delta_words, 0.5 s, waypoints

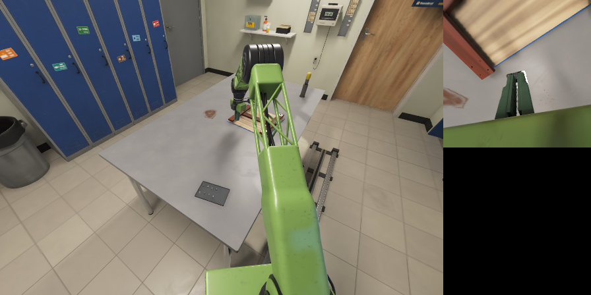R 106 679 1040, 0 100 -1, 56 -1 -83, 6. Base. Head -5 42. Camera 748, 0 67 74, 100 0 0

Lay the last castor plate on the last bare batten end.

R right 13 down 23 away 70 ccw 18 close 6 B500500500 E501500
